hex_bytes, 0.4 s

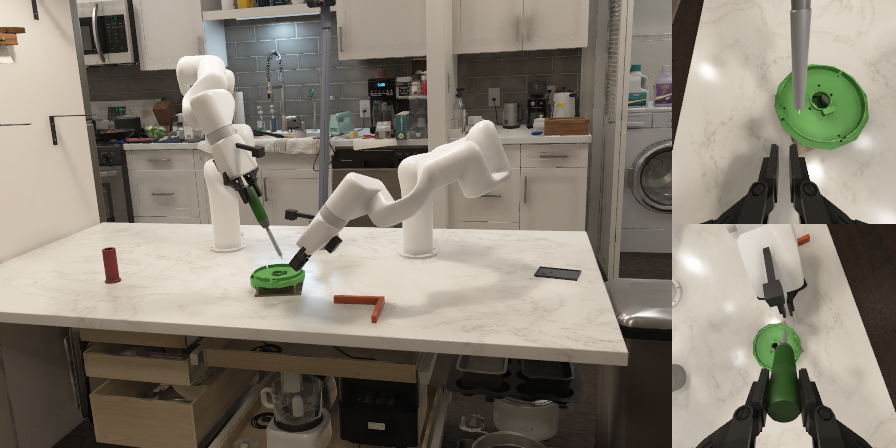R -245 318 1707, 39 92 -10, -54 14 -83, 30. L -121 497 1650, -61 77 21, 37 4 93, 11. Camera 603, -1 24 97, 100 5 0

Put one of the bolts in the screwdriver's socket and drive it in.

79D6808147FD60A26CC539979769C976E81598DECF
